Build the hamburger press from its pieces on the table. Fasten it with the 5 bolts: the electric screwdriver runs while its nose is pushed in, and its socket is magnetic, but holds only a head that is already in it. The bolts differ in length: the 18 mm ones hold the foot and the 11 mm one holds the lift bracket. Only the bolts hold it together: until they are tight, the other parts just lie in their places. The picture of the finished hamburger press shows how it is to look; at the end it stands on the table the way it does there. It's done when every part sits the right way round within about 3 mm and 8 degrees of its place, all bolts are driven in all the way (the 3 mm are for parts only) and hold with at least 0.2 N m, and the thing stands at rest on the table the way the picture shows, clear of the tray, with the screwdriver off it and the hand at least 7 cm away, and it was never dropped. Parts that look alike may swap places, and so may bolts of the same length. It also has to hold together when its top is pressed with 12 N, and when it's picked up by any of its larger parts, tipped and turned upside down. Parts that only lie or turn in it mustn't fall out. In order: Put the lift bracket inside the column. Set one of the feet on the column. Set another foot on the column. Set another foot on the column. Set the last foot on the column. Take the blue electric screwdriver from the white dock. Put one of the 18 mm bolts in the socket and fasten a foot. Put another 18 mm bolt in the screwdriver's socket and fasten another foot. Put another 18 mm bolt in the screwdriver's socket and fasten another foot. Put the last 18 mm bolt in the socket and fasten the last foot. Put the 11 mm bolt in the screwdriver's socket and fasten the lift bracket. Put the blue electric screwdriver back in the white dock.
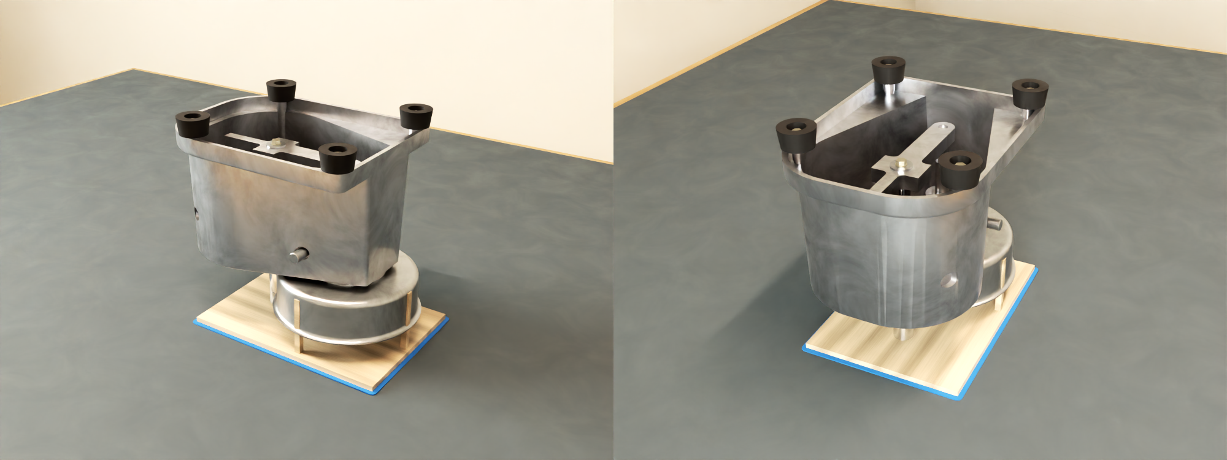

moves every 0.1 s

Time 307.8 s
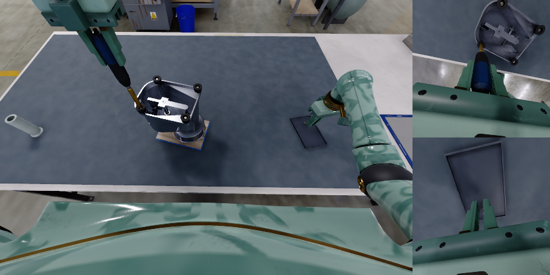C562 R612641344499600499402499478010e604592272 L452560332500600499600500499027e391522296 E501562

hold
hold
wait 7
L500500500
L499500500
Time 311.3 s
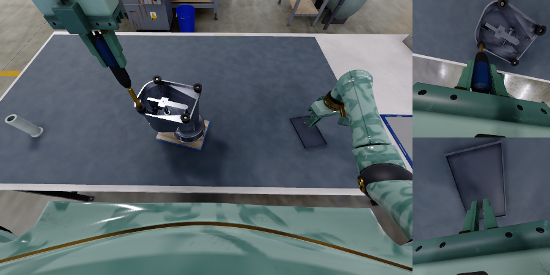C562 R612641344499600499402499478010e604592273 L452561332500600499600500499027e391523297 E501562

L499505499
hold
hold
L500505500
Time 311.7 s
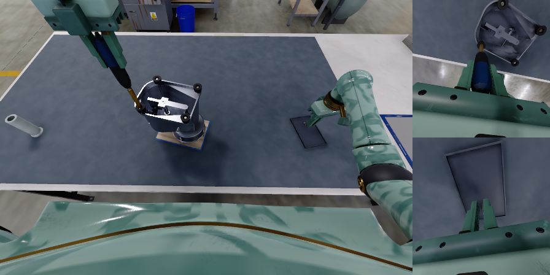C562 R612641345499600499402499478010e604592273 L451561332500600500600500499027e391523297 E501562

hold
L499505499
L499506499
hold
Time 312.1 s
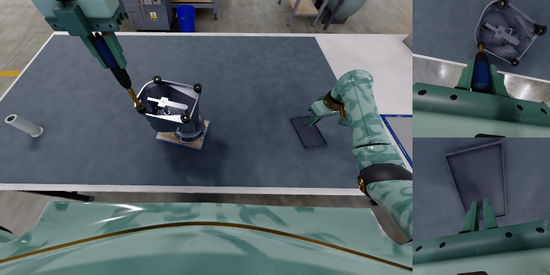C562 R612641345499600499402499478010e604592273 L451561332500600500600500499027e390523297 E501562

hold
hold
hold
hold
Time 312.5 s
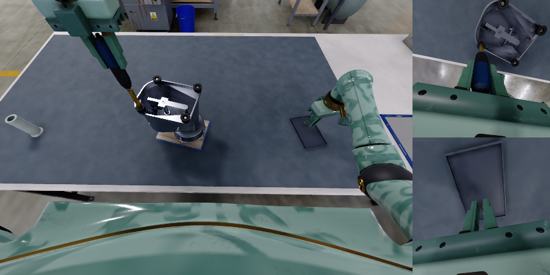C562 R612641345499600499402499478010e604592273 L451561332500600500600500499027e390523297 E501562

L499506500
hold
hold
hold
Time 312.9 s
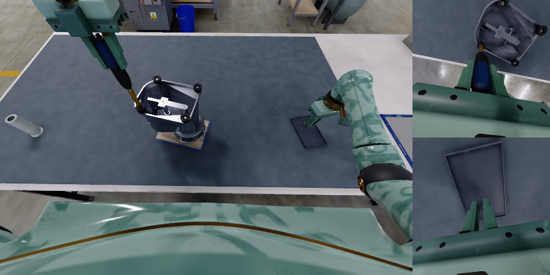C562 R612641345499600499402499478010e604592273 L451562332500600499600500499027e390523297 E501562

hold
hold
L499506499
hold
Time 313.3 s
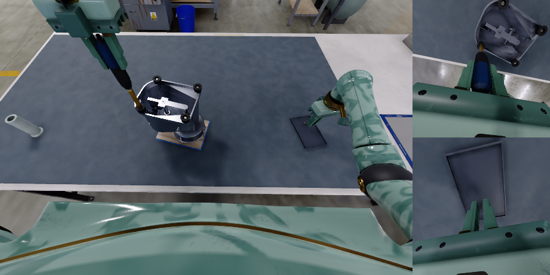C562 R612641345499600499402499478010e604592273 L451562332500600499600500499027e390524297 E501562

hold
hold
hold
hold
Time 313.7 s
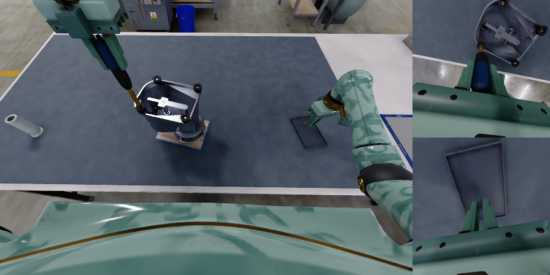C562 R612641345499600499402499478010e604592273 L451562332500600500600500499027e390524297 E501562

L499506500
hold
hold
hold
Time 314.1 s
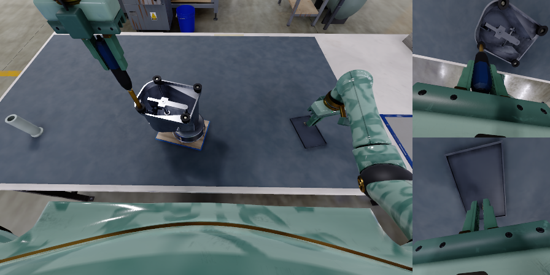C562 R612641345499600499402499478010e604592273 L451562332500600499600500499027e390524297 E501562

hold
hold
hold
hold
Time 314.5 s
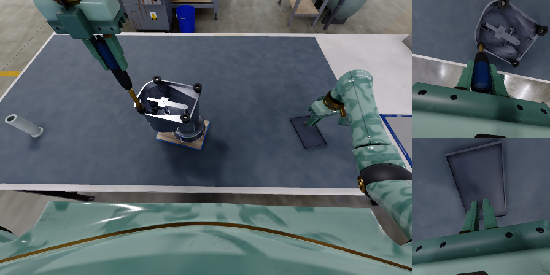C562 R612641345499600499402499478010e604592273 L451562332500600499600500499027e390524297 E501562

Le499496498
hold
hold
hold
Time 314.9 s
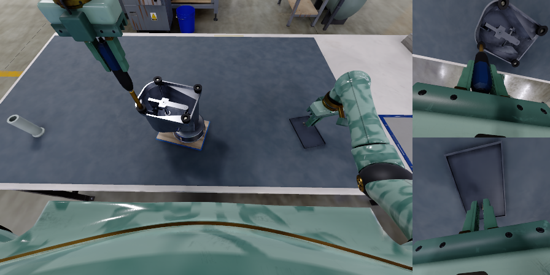C562 R612643345499600499402499478010e604592273 L451564332500600500600500499027e390524297 E501562

hold
hold
hold
hold
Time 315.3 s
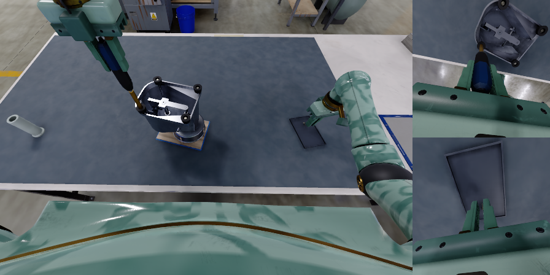C562 R612642345499600499402499478010e604592273 L451564332500600499600500499027e390523297 E501562

hold
hold
hold
hold
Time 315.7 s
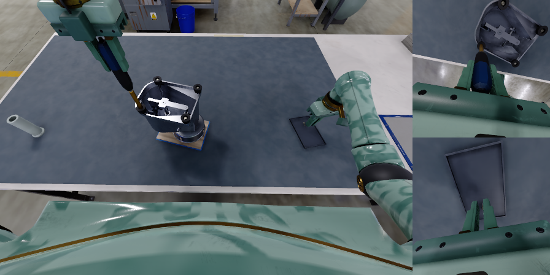C562 R612642345499600499402499478010e604592273 L451564332500600499600500499027e390523297 E501562

hold
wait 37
R500501501500501500500 L499503500
R499504502500502500500 L499498500
R498507502500503500500 L499488500
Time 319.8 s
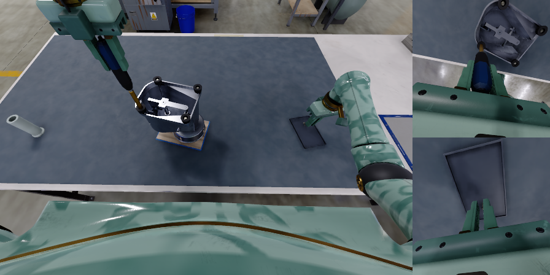C562 R612643345499600499402499480010e604592273 L451563332500600499600500499027e390523296 E501562

R498509503500505500500 L499477499
R499509503500505500500 L505465500
R500508501 L518461501
R500507500 L532466502
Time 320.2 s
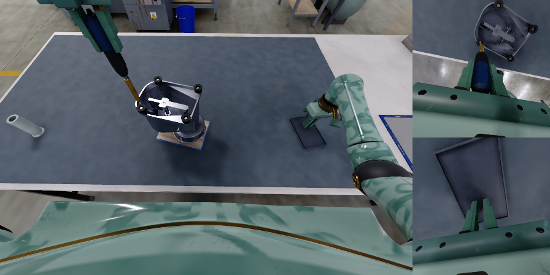C562 R612647346499600499401499485010e602592275 L455550333500600499600500499027e395514297 E501562

R500506500 L544480503
R499505499 L550493504
L551500504
R500500500501500500490 L551504503
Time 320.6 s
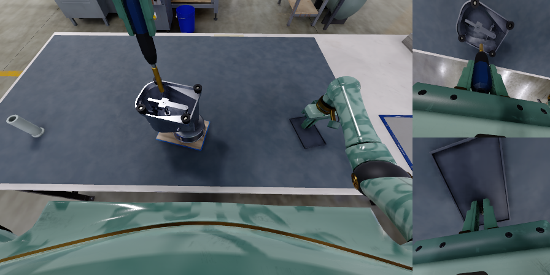C562 R611649346499600499401499485010e602592274 L475545334499600499600501499027e412507305 E501562

L550507502
R500500499500500500500 L549509502
R500499499 L549509503
L548508503
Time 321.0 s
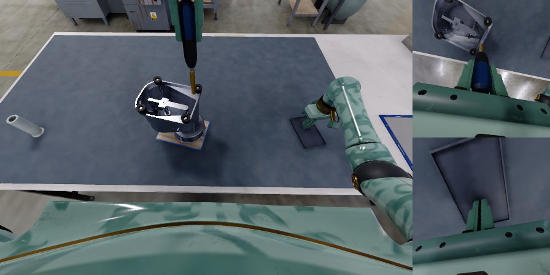C562 R611649346499600500401499485003e602593274 L494549335499600499600501499027e431508311 E501562

L547508502
L543507502
L536505503
L526504502
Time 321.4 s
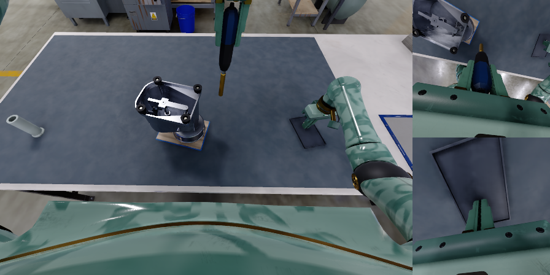C562 R611649346499600499401499485003e602592274 L515552337499600499600501499027e449510313 E501562

L517502500
L509501500
hold
hold
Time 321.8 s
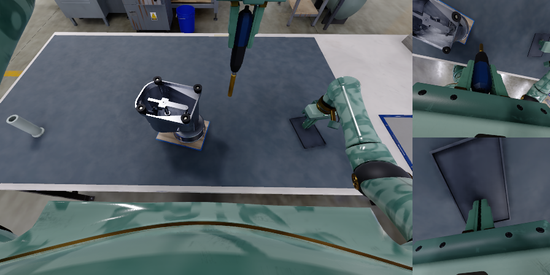C562 R611649346499600499401499485003e602592274 L520553337499600499600501498027e454511312 E501562

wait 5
L500498499
hold
R500498500
R500493499
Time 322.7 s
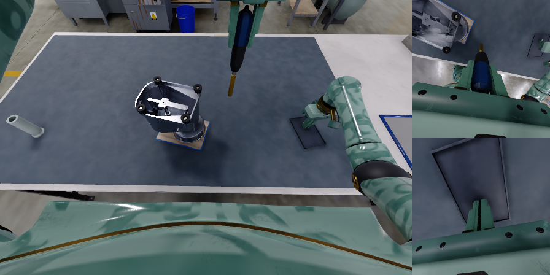C562 R611649346499600499401499485003e602592274 L520553337500600499600500499027e454511312 E501562

R499485499500504501500
R498478499499512503500
R495473499498522506500
R488470499497530509500
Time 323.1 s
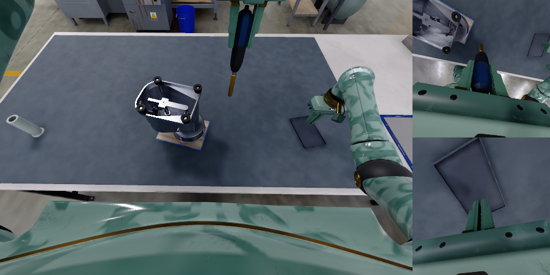C562 R610639346493600499401493509003e603592275 L520553337500600499600500499027e454511312 E501562

R483470498496535510500
R479474498494538510500
R477478497491540511500e500497504
R476481497489540511500
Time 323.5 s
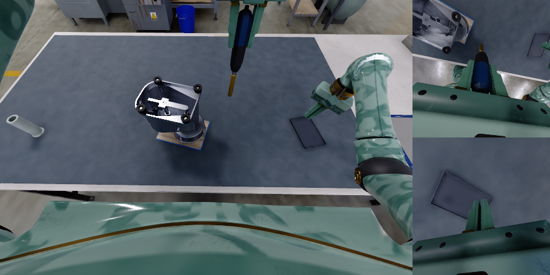C562 R601628345477597498424483563003e603591276 L520553337500600499600500499027e454511312 E501562

R474484498488540511500
R473485498487540511500
R474486499485539511500
R474487499483539511500e507494501
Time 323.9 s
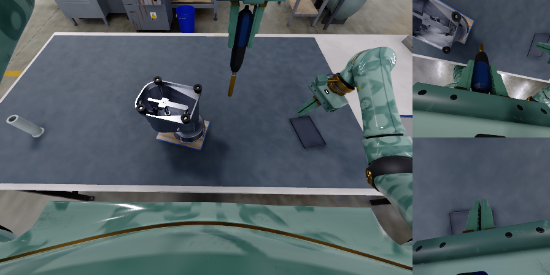C562 R590622345461592497475493597003e607588276 L520553337500600499600500499027e454511312 E501562

R474487499481539511500
R474488498479538511500
R476489497478537511500
R476489497476536511500e505497498 L500499499
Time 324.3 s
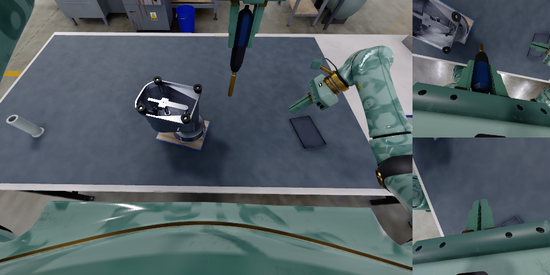C562 R579617343445584496530524592003e610585275 L520553337500600499600500499027e454511312 E501562

R475489497474535511500
R475489498473534510500
R475489498472533510500
R475490498470532510500
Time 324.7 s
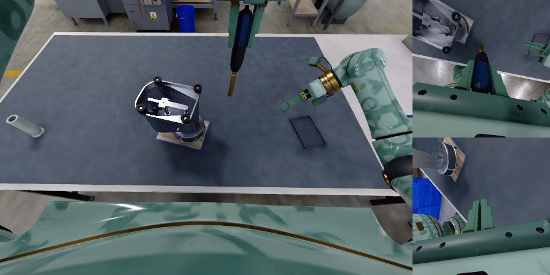C562 R568613342431572494561562549003e612584275 L520553337500600499600500499027e454511312 E501562

R475491498469530510500e500500499
R475490498468528509500
R475489498466527509500
R475489498466526509500
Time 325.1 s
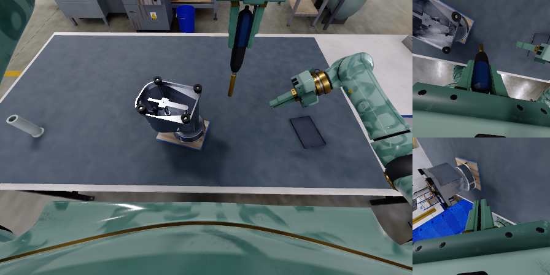C562 R557609342420560493560579485003e613583275 L520553337500600499600500499027e454511312 E501562

R474490498465524509500
R474490498464522509500e497503501
R474490498464520509500
R472489497464518509500
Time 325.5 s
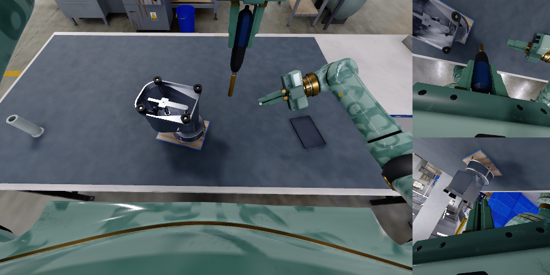C562 R546605341412546492540565435003e612583275 L520553337500600499600500499027e454511312 E501562

R470489497463517509500
R468489497463515508500
R468490496466512507500
R470491496470510507500
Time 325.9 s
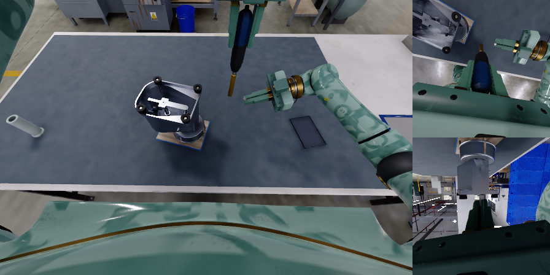C562 R531600340405529491514517402003e610584277 L520553337500600499600500499027e454510312 E501562

R472492497476507505500
R475494498487504503500
R480495499496502501500
R486497498
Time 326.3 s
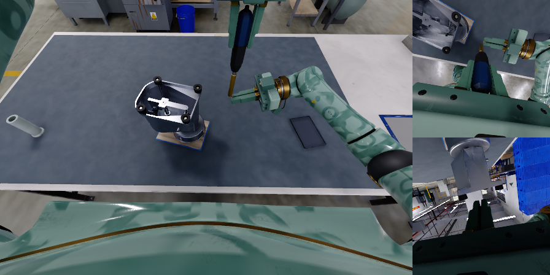C562 R522598340403524492508500400003e607586278 L520553337500600499600500499027e454511312 E501562

R491498499500500500500
hold
hold
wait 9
L500499500
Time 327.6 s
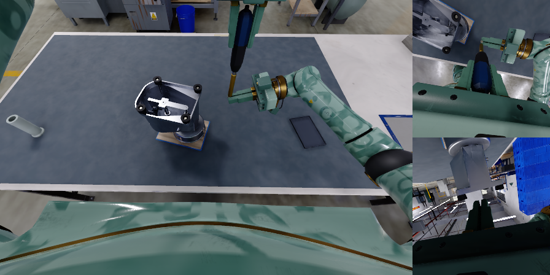C562 R520597340403524492508500400003e606586279 L520553337500600499600500499027e454511312 E501562

L499501502
L499502503
L499502504
L499503504
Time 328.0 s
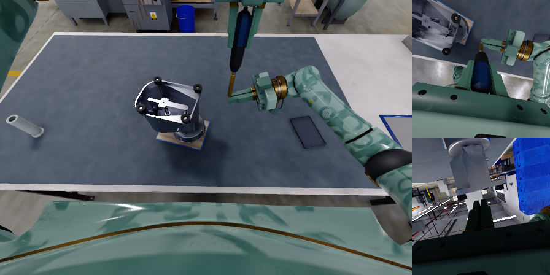C562 R520597340403524492508500400003e606586279 L520554339500600499600500499027e454512313 E501562

L500504502
R499499499 L500503501501506500500
L499502500501520500500
L499501499500532500500
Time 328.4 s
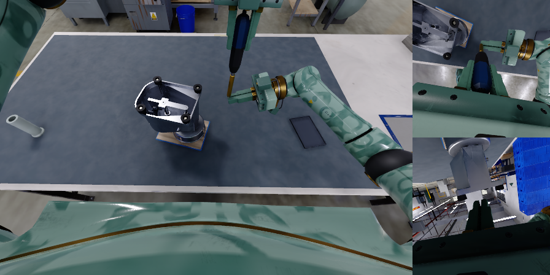C562 R519598339403525492508500400003e606586279 L520556340500600500599500485027e454514313 E501562

L500501499500536500500
L501501498500536500500
L501500498500537500500
L501500498500537500500
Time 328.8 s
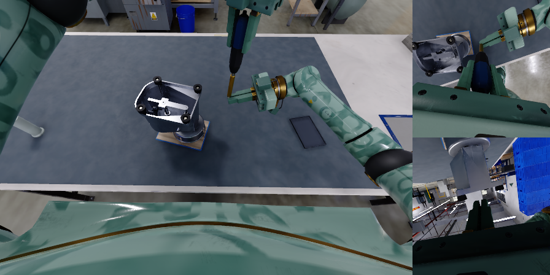C562 R519598339403525492508500400003e606586279 L520556339499600500576501435027e455520315 E501562

L501501499500536500500
L500501500500536500500
L499501500500537500500e502507501
L499501500500525500500
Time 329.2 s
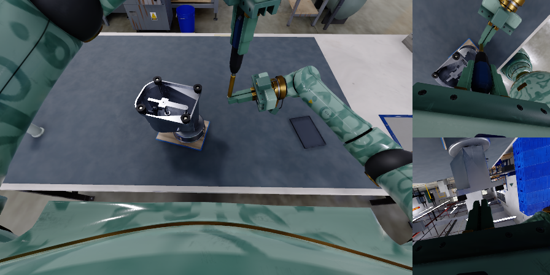C562 R519598339403525492508500400003e606586279 L520556340499600500537500407027e457524315 E501562

L498500499500496500500
L499501499500473501500
L500500498500464501500
L501500498500463500500
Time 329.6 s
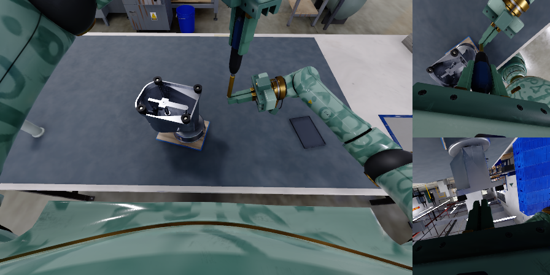C562 R519598339403525492508500400003e606586279 L520556340499600500554501416027e456521315 E501562

L500500499500463500500
L500500499500464500500
L500501500500464500500
L500501500500464500500
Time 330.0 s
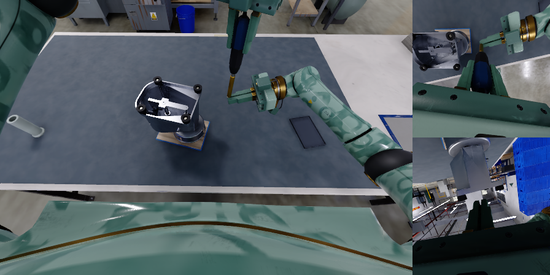C562 R519598340403525492508500400003e606586279 L520556340499600499587501451027e455516314 E501562

L500500499500463500500
L500500499500469500500
L500500499500484500500
hold
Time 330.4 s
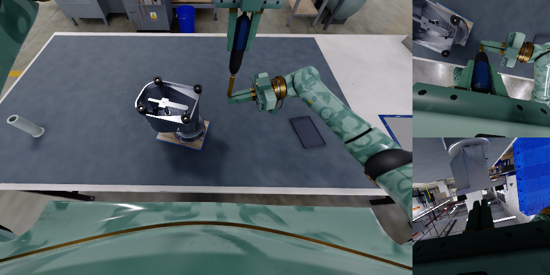C562 R519598340403525492508500400003e606586279 L520556340499600499600501499027e454511313 E501562

hold
hold
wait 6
L499500499500513500500
L499499498500528500500
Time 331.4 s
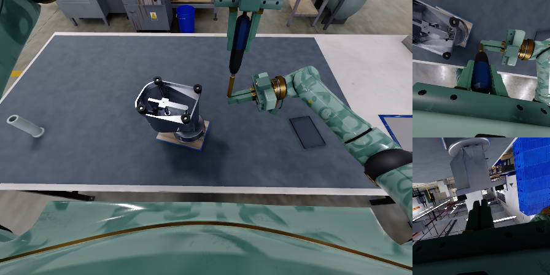C562 R519598340403525492508500400003e606586279 L520556340499600499599501486027e454512313 E501562

L499499499500536500500
L499500499500538500500
L500500499500538500500
L500500499500537500500
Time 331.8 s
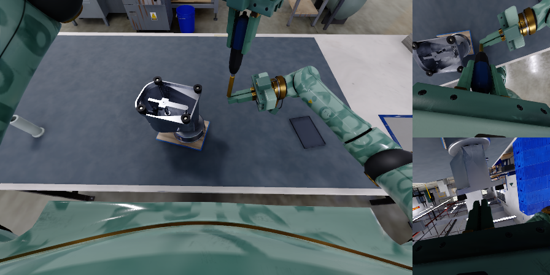C562 R519598340403524492508500400003e606586279 L520556339499600500576501435027e455518314 E501562

L500500500500537500500
L500500500500537499500
L499499500500536499500
R500500499 L499499499500534500500
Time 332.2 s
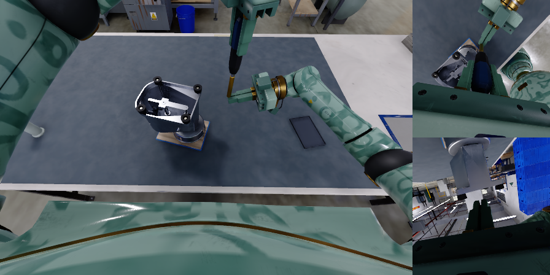C562 R519597340403524492508500400003e606586279 L520557340499600500531500405027e456524315 E501562

L500499499500511500500e500498500
L500499500500482500500
L500498500500467500500
L500498499500463500500
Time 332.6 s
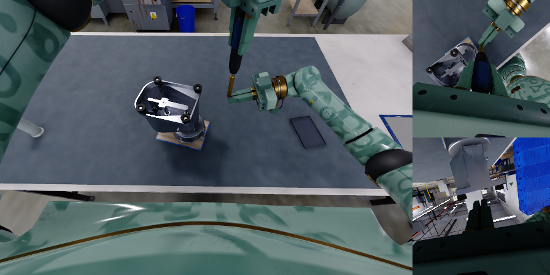C562 R519597339403524492508500400003e606586279 L520556339499600500548500412027e455521315 E501562

L500498499501463500500
L500498499501464500500
L500498499500464500500
L500498500500463500500
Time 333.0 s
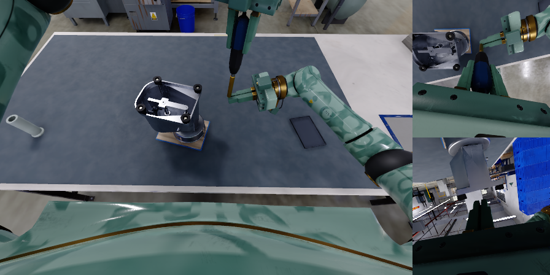C562 R519597339403524492508500400003e606586279 L520556339499600499591500457027e454515314 E501562

L500498499500463500500
L499498499500465500500
L499498499500477501500
L500498499500491501500
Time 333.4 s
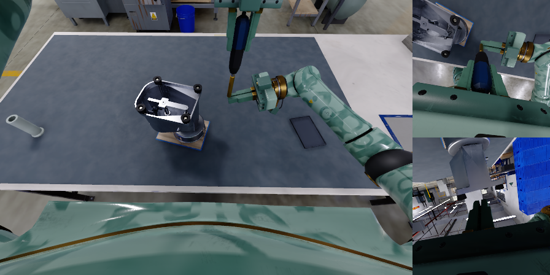C562 R519597339403524492508500400003e606586279 L520556339500600499600500498027e454510312 E501562

hold
hold
L499498500500500500500
hold
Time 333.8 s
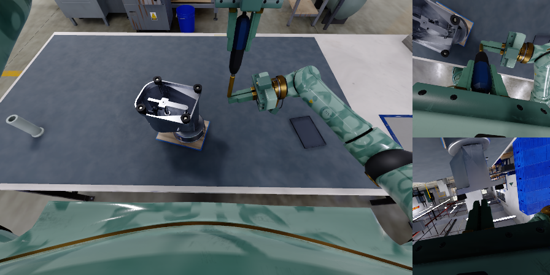C562 R519597339403524492508500400003e606586279 L520556339500600499600500499027e454510312 E501562

hold
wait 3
R500500499500500500515
R500500499500500500509
hold
